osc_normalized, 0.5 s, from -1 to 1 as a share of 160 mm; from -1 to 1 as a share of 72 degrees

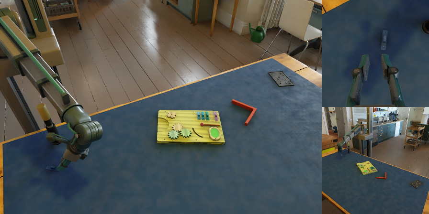R 668 90 87, -28 -53 -80, -88 47 0, 25. Base. Camera 1319 191 872, -66 33 -67, 45 90 0

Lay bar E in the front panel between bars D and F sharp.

[-0.008, -0.073, -0.010, 0.151, -0.117, -0.206, 0.47, 0.000, 0.000, 0.000]
